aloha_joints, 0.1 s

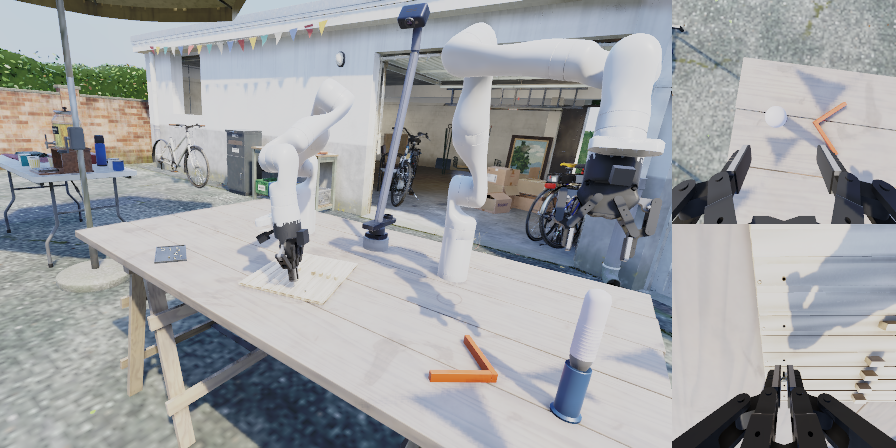R joints 57 53 42 83 -50 61 -74, 504 35 64, -4 16 -99, -96 -28 0, 6. L joints -4 32 72 89 -50 75 -106, 460 672 297, 34 5 -94, 14 -99 0, 71. Camera 1170 656 466, -78 -57 -27, -60 80 6
[-0.069, 0.558, 1.250, 1.560, -0.870, 1.306, -1.846, 0.83, 0.989, 0.932, 0.730, 1.441, -0.868, 1.068, -1.296, 0.07]

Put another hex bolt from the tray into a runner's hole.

[-0.070, 0.558, 1.250, 1.560, -0.870, 1.307, -1.847, 0.83, 0.988, 0.935, 0.728, 1.443, -0.871, 1.062, -1.293, 0.08]
